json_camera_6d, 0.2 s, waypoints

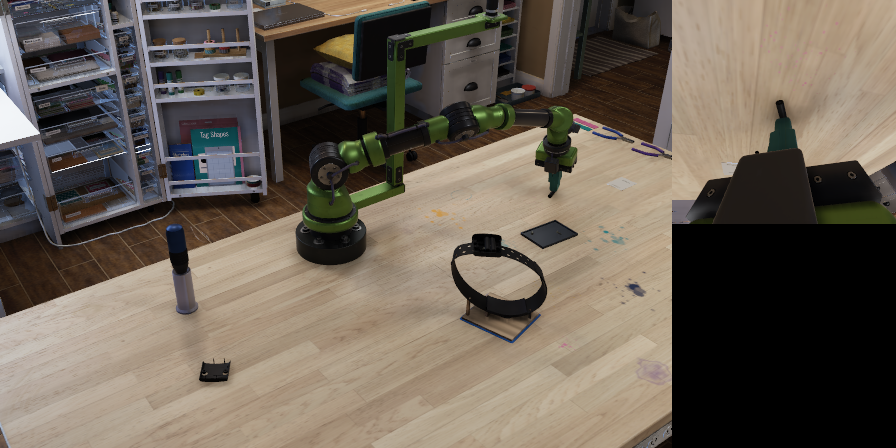R 582 -104 2029, 16 71 69, -85 -25 46, 0. Camera 1757, -3 -86 -52
{"arm": {"position": [0.582, -0.104, 2.029], "rotation": [-0.496, 0.660, -0.564, -0.853, -0.251, 0.457], "gripper": 0.000}}

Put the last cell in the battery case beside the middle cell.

{"arm": {"position": [0.580, -0.103, 2.031], "rotation": [-0.498, 0.659, -0.564, -0.853, -0.254, 0.456], "gripper": 0.000}}
